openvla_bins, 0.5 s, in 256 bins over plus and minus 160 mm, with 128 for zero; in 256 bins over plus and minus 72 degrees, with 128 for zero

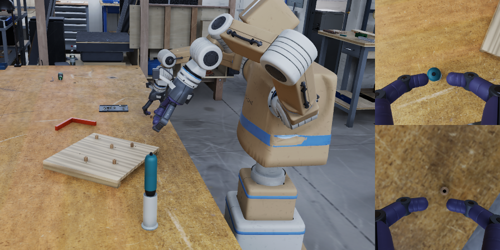R -175 -54 1970, -29 78 55, 72 -21 66, 23, tips 0 -20 130, 0 19 130. L -89 7 1054, -57 78 26, -7 -35 93, 23, tips 0 20 130, 0 -19 131. Base. Camera 1440, 5 -93 -35

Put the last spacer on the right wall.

129 127 125 128 128 128 47 128 128 128 128 128 128 129 130 125 128 128 128 46 128 128 128 128 128 128 131 117 128
